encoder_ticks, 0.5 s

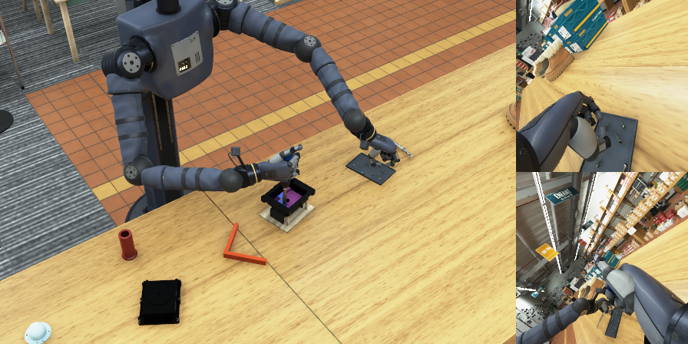R joints 29 24 -28 86 119 -31 7, 607 -38 248, -5 100 7, 99 4 12, 0, tips 70 93 80, 21 38 76, 5 31 67, -11 29 66, -28 41 75. L joints 76 21 -106 44 52 -55 88, 743 290 31, 6 2 -100, -76 -65 -6, 4, tips 18 -33 106, 18 -60 108, 6 -43 74, -10 -40 66, -21 -39 60. Torso joints 680. Base. Camera 1418 -1171 1415, -48 56 -67, 76 65 -1
2375,2324,1726,3028,3405,1692,2126,0,70,93,80,21,38,76,5,31,67,-11,29,66,-28,41,75,2918,2285,838,2547,2637,1427,3046,4,18,-33,106,18,-60,108,6,-43,74,-10,-40,66,-21,-39,60,680,0,0,2048

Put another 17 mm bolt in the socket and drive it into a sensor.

2363,2308,1740,3011,3419,1677,2104,0,64,95,79,21,38,71,5,33,61,-11,31,61,-28,41,72,2883,2236,839,2447,2629,1451,3029,3,18,-34,106,18,-60,108,6,-44,74,-10,-40,66,-21,-39,60,679,0,0,2048
